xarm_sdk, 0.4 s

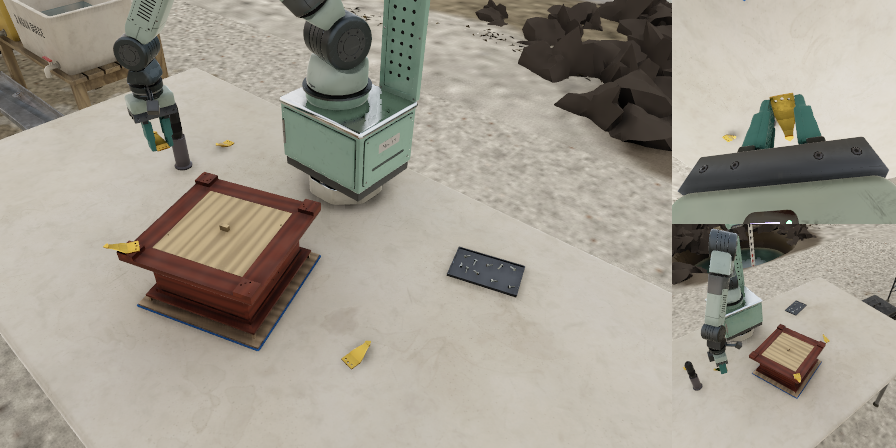R 350 -263 932, -1 -1 -100, 97 -25 0, 28. Camera 862 762 1583, -56 -52 -64, -68 73 0
arm.set_servo_cartesian([350.1, -262.9, 932.2, -179.7, 0.4, 75.6])
arm.set_gripper_position(256)

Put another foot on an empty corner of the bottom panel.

arm.set_servo_cartesian([351.8, -162.7, 939.8, -179.7, -0.1, 69.0])
arm.set_gripper_position(7)
